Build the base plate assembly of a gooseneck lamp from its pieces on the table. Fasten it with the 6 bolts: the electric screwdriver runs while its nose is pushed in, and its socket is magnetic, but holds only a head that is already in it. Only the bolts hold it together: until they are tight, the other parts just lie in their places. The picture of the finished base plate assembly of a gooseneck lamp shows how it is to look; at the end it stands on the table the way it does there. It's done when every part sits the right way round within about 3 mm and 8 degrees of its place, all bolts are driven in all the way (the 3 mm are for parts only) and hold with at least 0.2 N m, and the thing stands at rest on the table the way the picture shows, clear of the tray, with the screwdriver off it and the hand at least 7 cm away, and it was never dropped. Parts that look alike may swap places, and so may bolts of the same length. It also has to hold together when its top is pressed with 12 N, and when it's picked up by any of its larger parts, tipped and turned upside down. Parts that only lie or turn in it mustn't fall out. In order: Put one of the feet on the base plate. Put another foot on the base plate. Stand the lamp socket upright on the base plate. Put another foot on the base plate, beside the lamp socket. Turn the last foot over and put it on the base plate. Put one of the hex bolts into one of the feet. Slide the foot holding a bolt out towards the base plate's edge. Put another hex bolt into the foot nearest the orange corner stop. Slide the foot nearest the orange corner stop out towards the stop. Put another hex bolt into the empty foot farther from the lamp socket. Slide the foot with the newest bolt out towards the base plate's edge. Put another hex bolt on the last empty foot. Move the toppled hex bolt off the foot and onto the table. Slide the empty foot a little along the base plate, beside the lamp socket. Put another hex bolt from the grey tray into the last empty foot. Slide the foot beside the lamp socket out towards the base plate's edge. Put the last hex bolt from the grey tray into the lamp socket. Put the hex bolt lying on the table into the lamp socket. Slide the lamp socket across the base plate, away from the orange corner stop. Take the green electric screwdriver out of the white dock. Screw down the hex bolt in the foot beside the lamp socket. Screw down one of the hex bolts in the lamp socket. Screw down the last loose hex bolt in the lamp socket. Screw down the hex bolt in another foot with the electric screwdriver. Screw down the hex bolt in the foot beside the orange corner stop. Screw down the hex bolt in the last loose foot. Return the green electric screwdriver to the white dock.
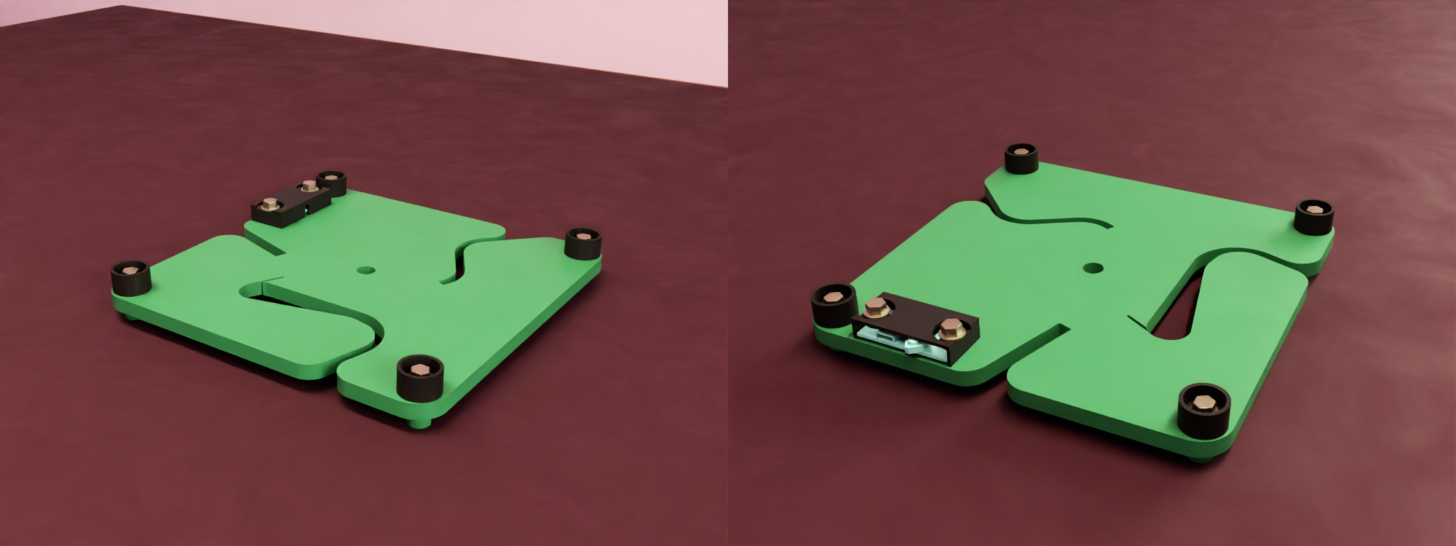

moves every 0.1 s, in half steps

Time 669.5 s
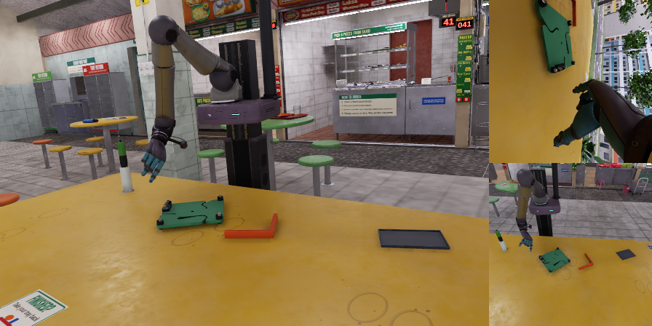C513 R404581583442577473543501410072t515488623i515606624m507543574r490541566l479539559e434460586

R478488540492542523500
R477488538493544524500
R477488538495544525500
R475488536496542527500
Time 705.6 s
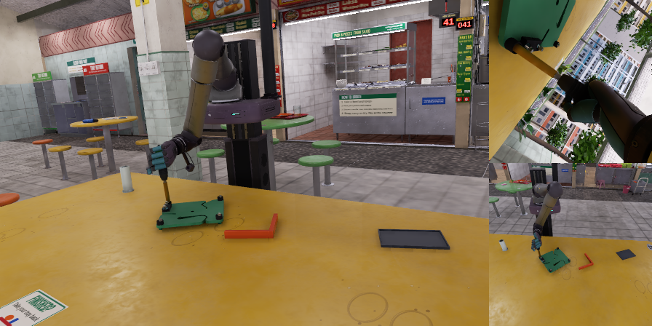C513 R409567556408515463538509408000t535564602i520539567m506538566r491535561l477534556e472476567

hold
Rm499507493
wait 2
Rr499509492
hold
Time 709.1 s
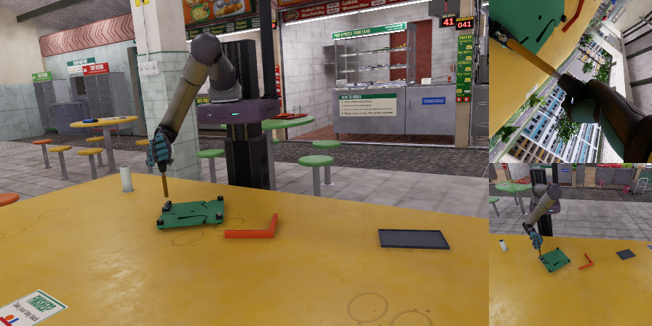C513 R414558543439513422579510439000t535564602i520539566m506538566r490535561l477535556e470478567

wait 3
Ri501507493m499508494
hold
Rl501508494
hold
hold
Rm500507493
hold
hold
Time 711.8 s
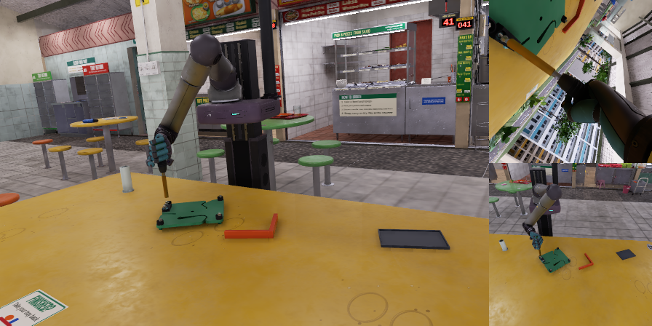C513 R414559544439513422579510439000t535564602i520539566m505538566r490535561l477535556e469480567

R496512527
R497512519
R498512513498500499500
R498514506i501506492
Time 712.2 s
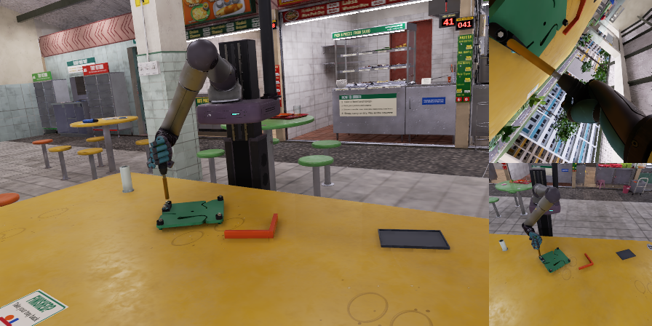C513 R414561548439512422579509439000t535564602i520539566m505538566r490535561l477535556e466483566

R501512503
R500506500
R501502498
R499500497
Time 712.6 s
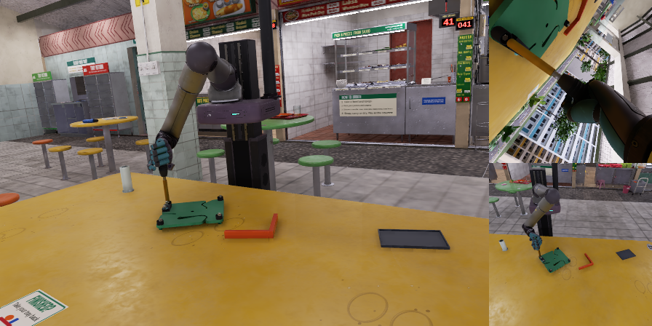C513 R414563547439512422579508439000t535564602i520539566m505538566r490535561l477535556e466485566

R499500497
R499498497
R501498496
R501498496
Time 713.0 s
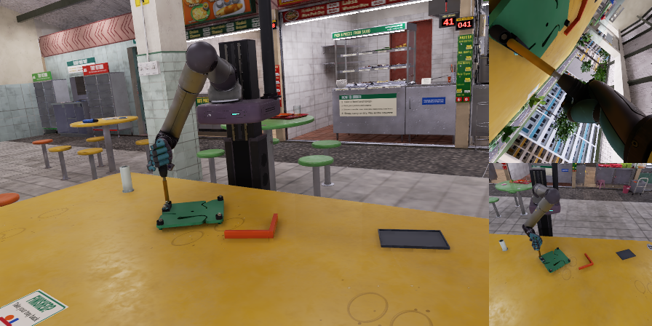C513 R414563547439512422579508439000t535564602i520539566m505538566r490535561l477535556e466484566

hold
Ri500507493
R499496504
R498490506
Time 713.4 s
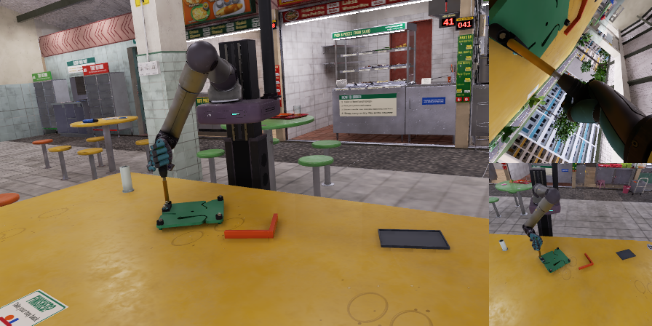C513 R414563546439512422579508439000t535564602i520539566m505538566r490535561l477535556e466484566

R500484507
R501480503l501508494
R501478498
R500478493
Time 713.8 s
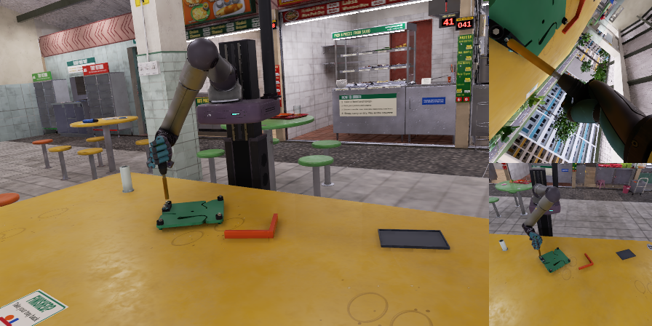C513 R414560546439512422579508439000t535564602i520539566m505538566r490535561l477535556e467482566

R500480490
R501480488
R501482488i501506492
hold
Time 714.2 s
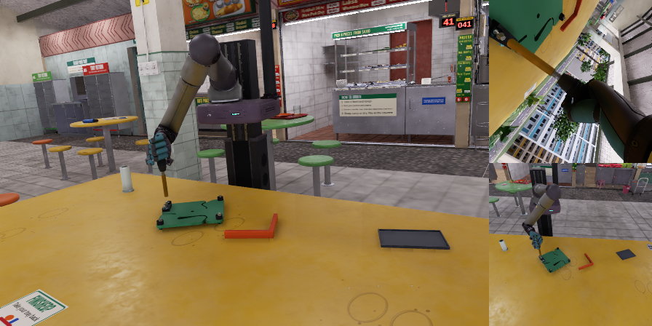C513 R414557544439512422579508439000t535564602i520539566m505538566r490535561l477535556e469479567

hold
Rl500508494
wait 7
Rr499509493
hold
hold
Ri501507493
hold
hold
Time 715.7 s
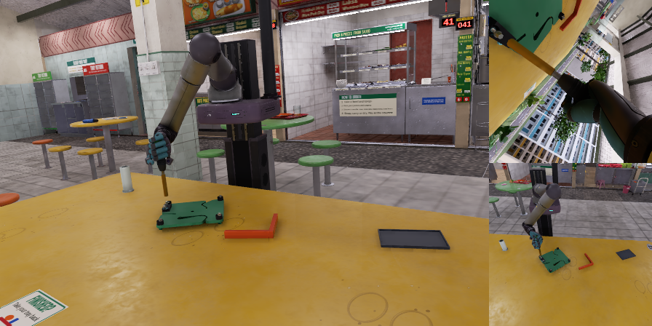C513 R414557544439512422579508439000t535564602i520539566m505538566r491535561l477535556e469478567

Rr499509492
hold
hold
Ri500506493l500508495
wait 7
R499500504
R498504511500500500500l501508494
R498508518i501506492
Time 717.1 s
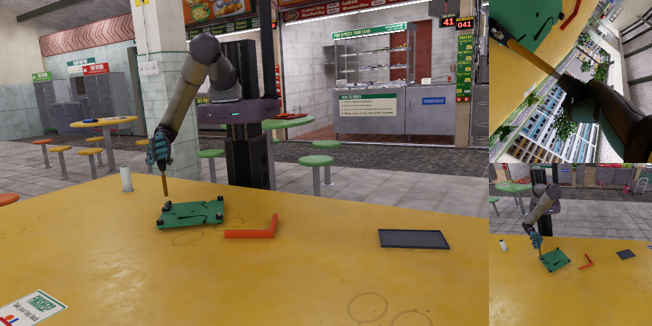C513 R414557544439512422579508439000t535564602i520539566m505538566r491535561l477535556e469478567

R498512525
R499514526
R499516523
R499516516
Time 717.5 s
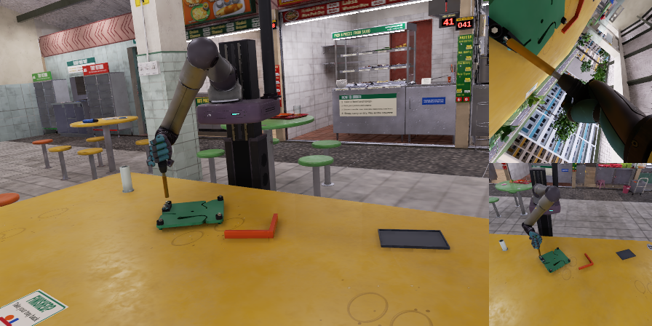C513 R414559547439511422579508439000t535564602i520539566m505538566r491535561l477535556e467482566

R500516510r498508491
R499516504m500508494l500508494
R500510500
R499506497i500507493
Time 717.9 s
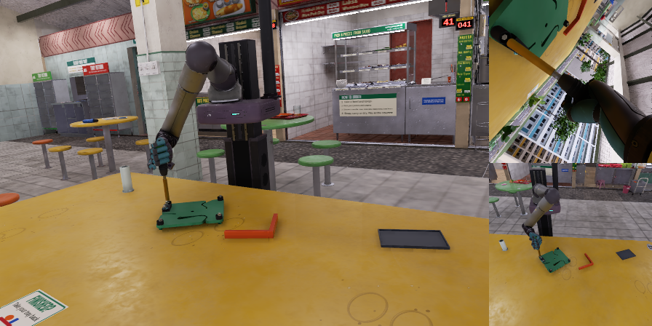C513 R414562548439511422579508439000t535564602i520539566m506538566r490535561l477535556e465484566

R499502497r499509492
R499502497
R499500497
R501500496
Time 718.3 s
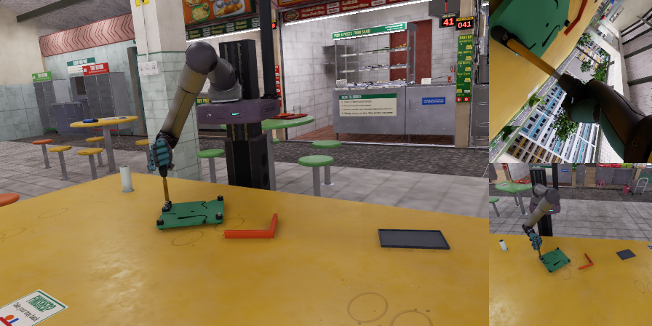C513 R414563547439511422579508439000t535564602i520539566m506539566r490535561l477535556e466485566

R501498496m500507493
R501498496
hold
R501496503
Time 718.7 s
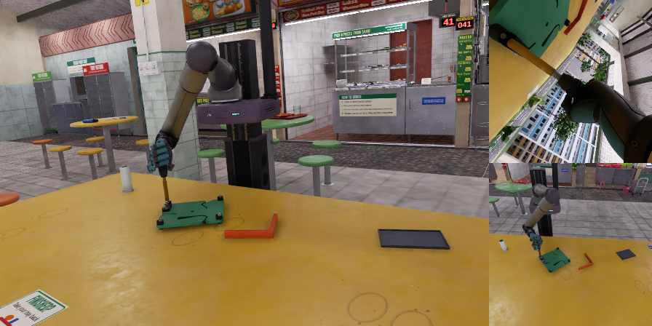C513 R414563546439511422579508439000t535564602i520539566m506538566r490535561l477535556e466484566

R498492506
R500486507i501506492
R499480504
R499478497
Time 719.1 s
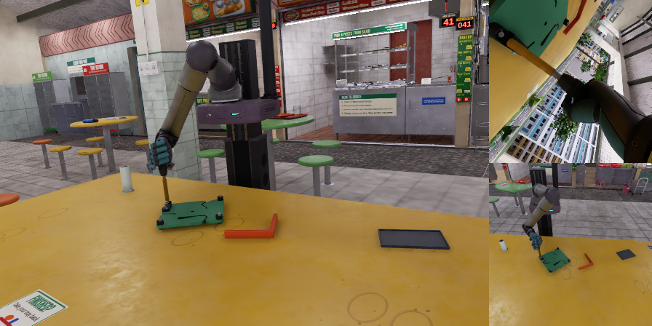C513 R414561547439511422579508439000t535564602i520539566m506538566r490535561l477535556e466483566

R500478493
R501480488
R500482486
R499484487
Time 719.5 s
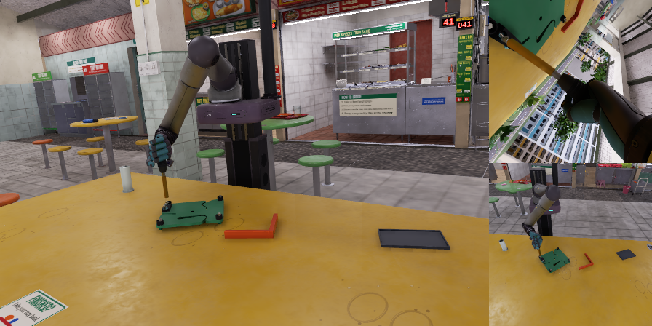C513 R414558545439511422579508439000t535564602i520539566m506538566r490535561l477535556e468480567

R498488492
hold
Rl500508495
Rm499508493
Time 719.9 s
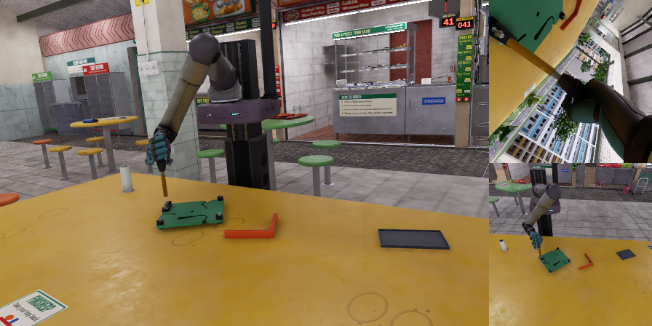C513 R414557543439511422579508439000t535564602i520539566m506538566r490535561l477535556e469478567

hold
Rr499509493
Ri500507493
hold
hold
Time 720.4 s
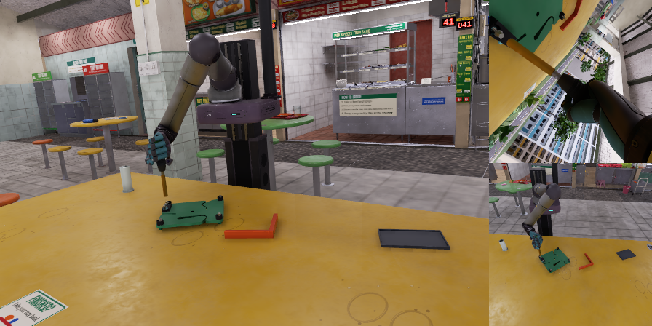C513 R414557543439511422579508439000t535564602i520539566m505538566r490536561l477535556e469478567

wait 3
Rr499509492
Rl500508494
hold
Ri501506492
hold
Rr499508491
hold
Rm500507493
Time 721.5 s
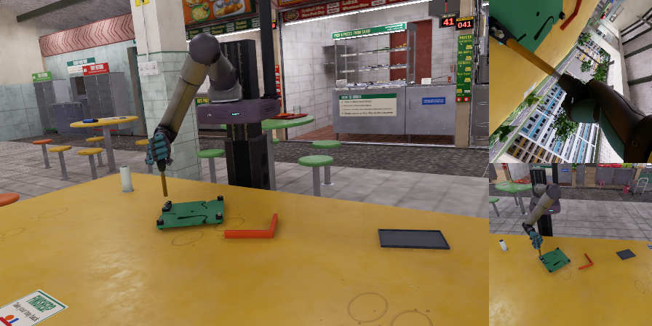C513 R414557543439511422579508439000t535564602i520539566m505538566r490535561l477535556e469478567

hold
Rl501508494
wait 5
R499504502
R497512501
R496518499m500508494
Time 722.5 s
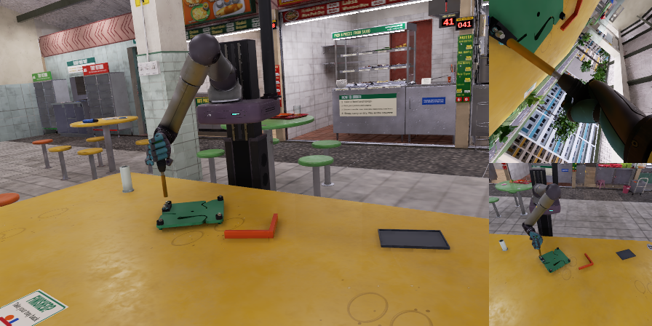C513 R414558543439511422579508439000t535564602i520539566m505538566r490535561l477535556e468479567

R495520497r499509492
R497516498
R500510500
R501506503
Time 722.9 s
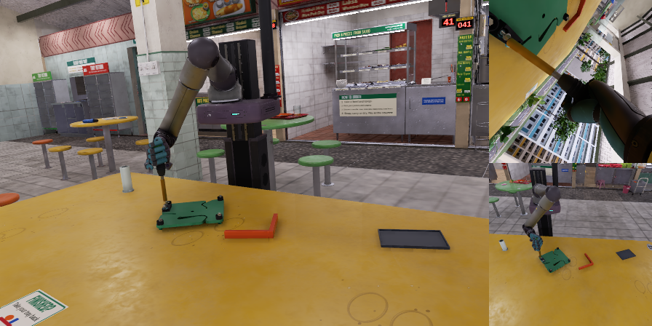C513 R413561543439511422579508439000t535564602i520539566m506538566r490535561l477535556e467481566

R502504504i500507493
hold
R502502501
R502504501
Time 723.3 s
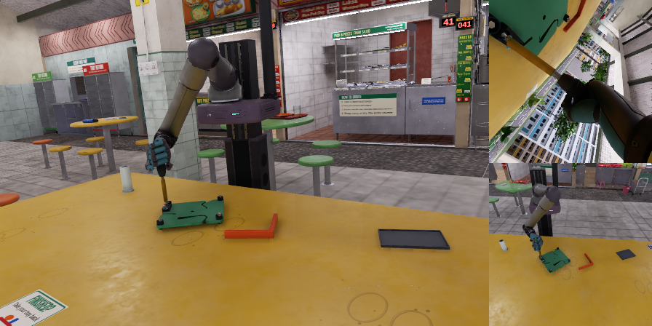C513 R413561543439512422579508439000t535564602i520539566m506539566r490535561l477535556e467482566

R501504503498500499500
R501506503m500507493
R499506504
Rr499509492
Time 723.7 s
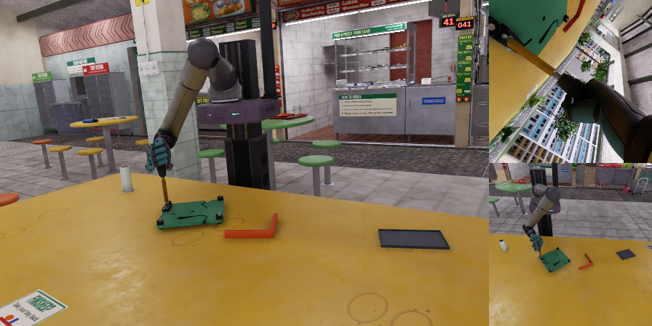C513 R414562543439512422579508439000t535564602i520539566m506538566r490535561l477535556e467482566

R501506503
R501506503
R501506503
R501506503
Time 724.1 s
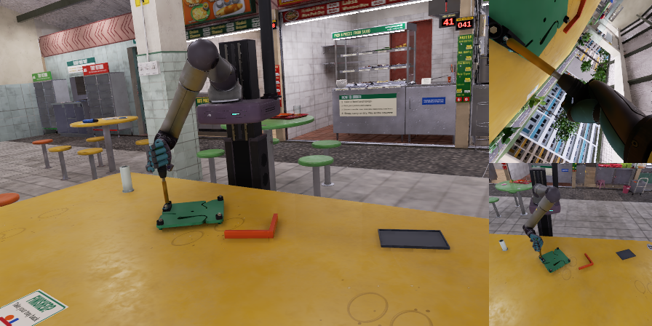C513 R414563543439512422579507439000t535564602i520539566m506538566r491535561l477535556e467483566

Rm499507493
R501504503i501506493
R499504502
R499504502l500508495
